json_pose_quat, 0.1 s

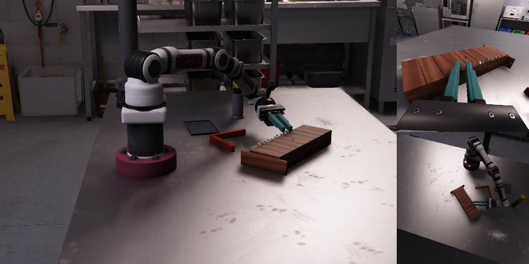R 424 145 61, 23 -96 -16, -97 -23 0, 12. Camera 49 -1636 621, 6 95 -30, 100 -6 -1
{"arm": {"position": [0.424, 0.145, 0.061], "rotation": [0.403, 0.595, -0.473, 0.510], "gripper": 0.012}}

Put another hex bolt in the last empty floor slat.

{"arm": {"position": [0.423, 0.146, 0.088], "rotation": [0.396, 0.592, -0.479, 0.514]}}
